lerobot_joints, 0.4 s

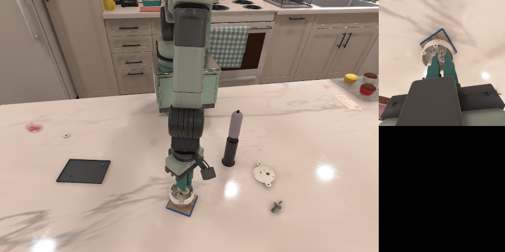R joints 1 51 -6 103 9 26 130, 483 -84 83, 1 -2 -100, -59 80 -2, 12. Camera 847 -150 596, -76 16 -63, 19 98 2
{"j1.pos": 1.5, "j2.pos": 51.3, "j3.pos": -5.9, "j4.pos": 102.8, "j5.pos": 8.7, "j6.pos": 25.8, "j7.pos": 130.3, "grip.pos": 12}

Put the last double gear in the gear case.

{"j1.pos": 10.4, "j2.pos": 45.6, "j3.pos": -4.6, "j4.pos": 109.3, "j5.pos": 5.8, "j6.pos": 24.6, "j7.pos": 126.6, "grip.pos": 23}
